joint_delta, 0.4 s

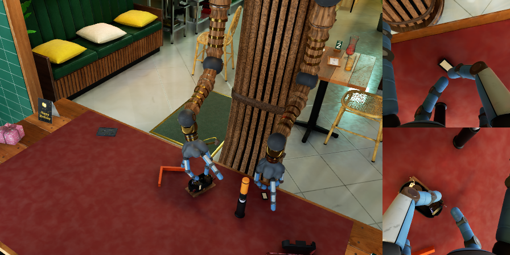R joints 13 0 -25 85 22 -72 27, 557 -34 134, 14 40 -90, 94 -34 -1, 36, tips 0 -28 179, 146 0 158, 0 28 178, -146 0 158. L joints 4 -15 -2 93 -1 -77 -57, 398 243 63, 0 0 -100, -56 83 0, 5, tips 0 17 173, 135 0 167, 0 -7 169, -137 0 165. Torso joints 703. Base. Camera 1633 504 1267, -71 -40 -58, -51 86 4

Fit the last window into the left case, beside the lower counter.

R500500500500500500500501t500500500i500500500m500500500r500500500 L500500499497500504501532t500512507i511500490m500480510r490500492 B500500500
